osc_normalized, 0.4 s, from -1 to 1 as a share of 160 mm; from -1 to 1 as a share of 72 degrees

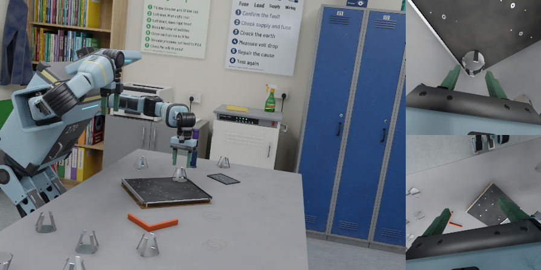R 367 -228 353, 1 0 -100, 0 100 0, 110. L 629 20 106, 0 0 -100, -99 13 0, 58. Base. Camera 1062 -1913 649, -17 97 -20, 97 20 11

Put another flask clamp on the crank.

[0.000, 0.000, 0.000, 0.000, 0.000, 0.000, -1.00, 0.000, 0.001, 0.129, 0.000, 0.000, 0.000, -0.05, 0.000, 0.000, 0.000]
